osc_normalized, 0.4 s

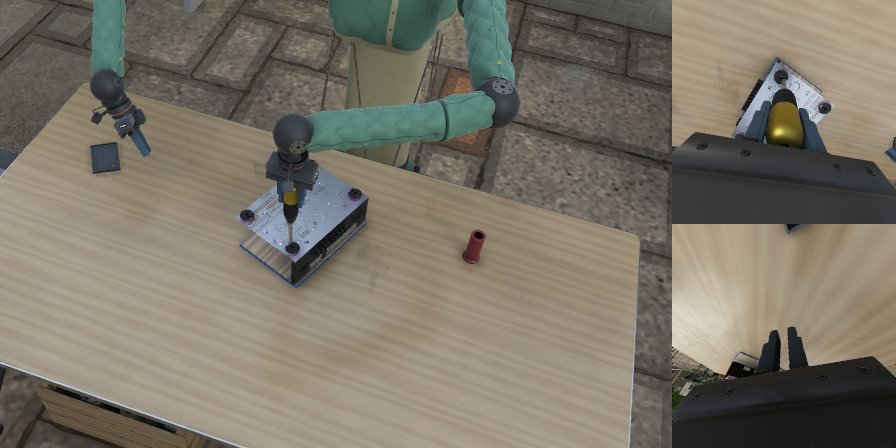R 718 -506 84, 13 49 -86, -88 -35 -33, 12. L 913 4 292, 0 0 -100, 1 -100 0, 37. Base. Camera 1972 364 1554, -62 -15 -77, -31 95 7

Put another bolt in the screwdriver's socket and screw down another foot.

[0.043, -0.199, -0.052, -0.156, 0.346, -0.572, 0.78, 0.000, 0.000, 0.000, 0.000, 0.000, 0.000, 0.97, 0.000, 0.000, 0.000]
